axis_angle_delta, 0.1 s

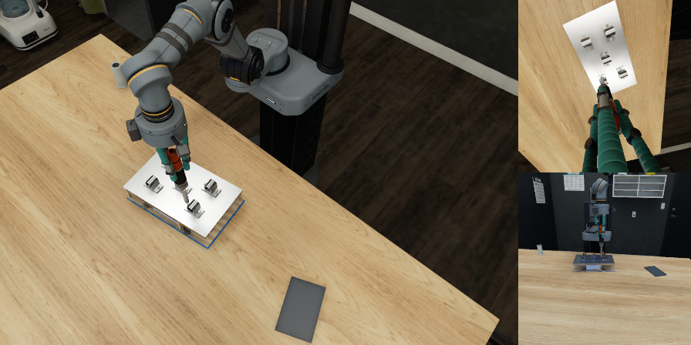R 576 161 262, 0 2 -100, -87 -50 -1, 33. Base. Camera 866 693 1080, -42 -38 -83, -67 74 0

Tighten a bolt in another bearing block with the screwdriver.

position: 0.0 0.0 -0.7; rotation: 0.57 -0.73 -0.37 0.1; gripper: 0.0
